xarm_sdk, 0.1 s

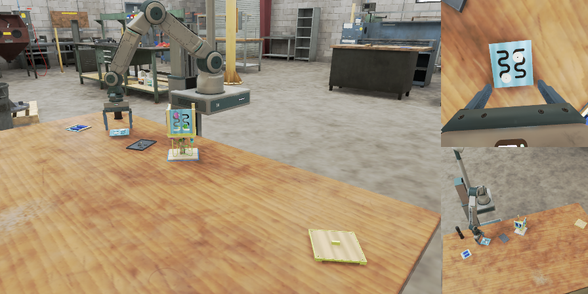R -74 -491 783, 15 -9 -98, -53 -85 0, 100. Base. Camera 1284 -1251 1231, -63 69 -35, 74 68 0
arm.set_servo_cartesian([-74.2, -490.8, 782.8, -179.9, -10.2, -32.1])
arm.set_gripper_position(771)
base.move(0.0, 0.0, 0.0)

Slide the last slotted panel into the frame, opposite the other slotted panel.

arm.set_servo_cartesian([-73.7, -490.0, 780.9, -179.9, -10.0, -31.9])
arm.set_gripper_position(748)
base.move(-0.1, 0.0, 0.0)
